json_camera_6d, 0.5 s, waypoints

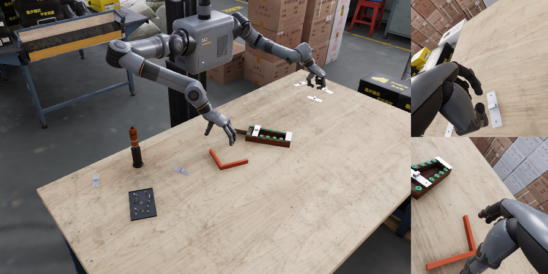R 61 -5 1455, 0 81 59, 94 20 -28, 96, tips 17 -13 122, 29 106 123, 6 107 125, -18 107 121. L 611 -273 1922, 0 81 59, -92 -24 33, 5, tips 17 -31 108, 25 -61 109, 6 -44 75, -13 -40 66. Base. Camera 991, -1 -81 -59
{"right": {"position": [0.061, -0.005, 1.455], "rotation": [0.347, -0.554, 0.757, 0.938, 0.201, -0.283], "gripper": 0.096, "thumb": [0.017, -0.013, 0.122], "index": [0.029, 0.106, 0.123], "middle": [0.006, 0.107, 0.125], "ring": [-0.018, 0.107, 0.121]}, "left": {"position": [0.611, -0.273, 1.922], "rotation": [-0.403, 0.536, -0.742, -0.915, -0.237, 0.326], "gripper": 0.005, "thumb": [0.017, -0.031, 0.108], "index": [0.025, -0.061, 0.109], "middle": [0.006, -0.044, 0.075], "ring": [-0.013, -0.040, 0.066]}, "base": [0.000, 0.000, 0.000]}

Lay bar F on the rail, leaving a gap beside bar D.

{"right": {"position": [0.061, -0.005, 1.455], "rotation": [0.347, -0.554, 0.757, 0.938, 0.201, -0.282], "gripper": 0.096, "thumb": [0.017, -0.013, 0.122], "index": [0.029, 0.106, 0.124], "middle": [0.006, 0.107, 0.125], "ring": [-0.018, 0.107, 0.121]}, "left": {"position": [0.636, -0.287, 1.946], "rotation": [-0.319, 0.559, -0.765, -0.948, -0.183, 0.261], "gripper": 0.005, "thumb": [0.018, -0.031, 0.108], "index": [0.025, -0.062, 0.109], "middle": [0.006, -0.044, 0.074], "ring": [-0.013, -0.040, 0.066]}, "base": [0.000, 0.000, 0.000]}
